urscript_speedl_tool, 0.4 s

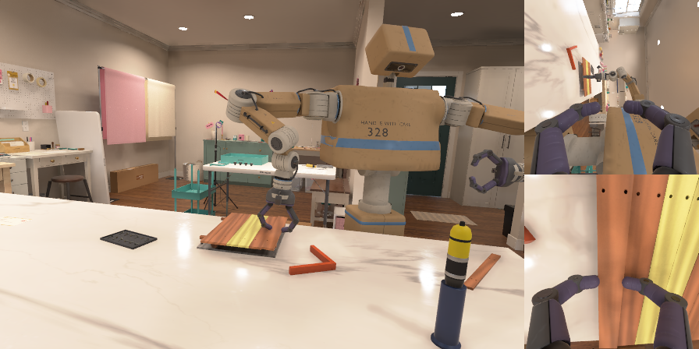R 58 343 986, -8 100 1, -98 -8 20, 29, tips 0 -24 129, 0 22 130. L 643 118 954, -99 0 -10, 0 -100 0, 30, tips 0 24 130, 0 -23 131. Base. Camera 378, 1 16 99, 100 -4 0

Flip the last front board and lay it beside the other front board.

speedl(in_tool([0.000, 0.002, 0.000, 0.00, 0.00, 0.00]), a=5) # right
rq_move(183) # right
set_thumb([0.000, -0.021, 0.005]) # right
set_index([0.000, 0.026, 0.005]) # right
speedl(in_tool([0.000, 0.000, 0.000, 0.00, 0.00, 0.00]), a=5) # left
rq_move(194) # left
set_thumb([0.000, 0.000, 0.000]) # left
set_index([0.000, 0.000, 0.000]) # left
set_base([0.000, 0.000, 0.000])
